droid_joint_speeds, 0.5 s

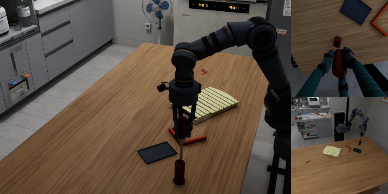R joints -53 29 18 97 -22 76 152, 473 269 226, 0 0 -100, 51 -86 0, 34. Torso joints 710. Base. Camera 192 1249 945, 34 -80 -49, -92 -39 -2

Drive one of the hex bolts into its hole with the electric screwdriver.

[0.20, 0.28, -0.23, 0.44, 0.08, -0.26, -0.16, 0.85, 0.000, 0.000, 0.000, 0.000]
